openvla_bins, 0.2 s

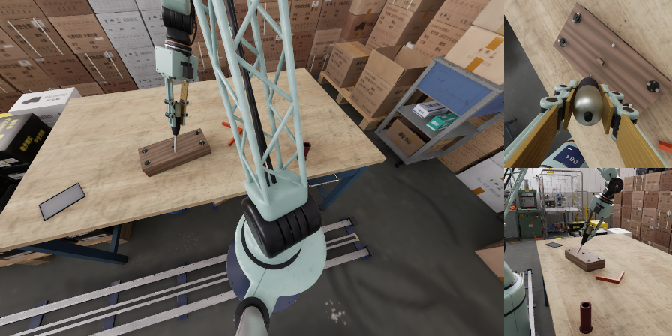R -313 -201 699, -24 84 48, 44 -35 83, 35. Base. Camera 668, 0 -57 -82

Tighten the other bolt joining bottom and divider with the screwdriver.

128 128 128 128 128 128 34 128 128 128
